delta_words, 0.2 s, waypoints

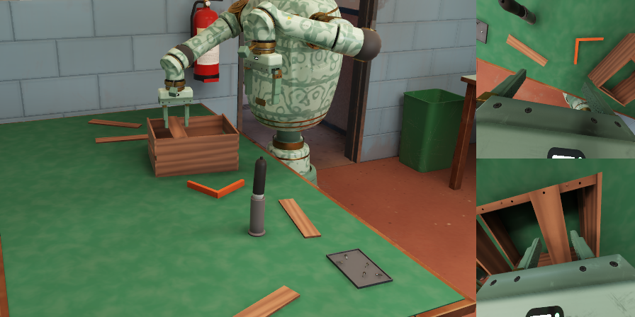R -198 585 1767, 1 100 0, -97 1 -26, 57. L 75 404 1492, 0 100 0, -59 0 81, 110. Base. Camera 741, 1 37 93, 100 -2 0

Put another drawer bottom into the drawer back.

R left 4 up 15 away 5 cw 5 B500500500
